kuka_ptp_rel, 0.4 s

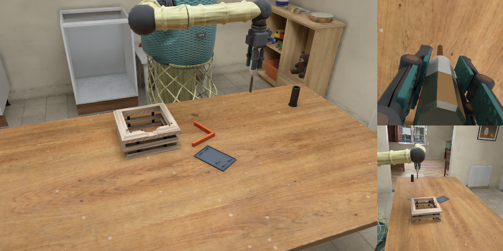R joints 101 29 89 110 -79 -90 -2, 646 25 287, 0 1 -100, 99 -12 0, 31. Torso joints 625. Base. Camera 1705 -862 816, -74 39 -54, 46 89 1

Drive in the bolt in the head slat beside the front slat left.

PTP_REL {A1 0.25, A2 9.71, A3 -0.11, A4 3.80, A5 -0.36, A6 -1.11, A7 -2.38}
GRIP(1.3)
SET_torso({t1 1.7})
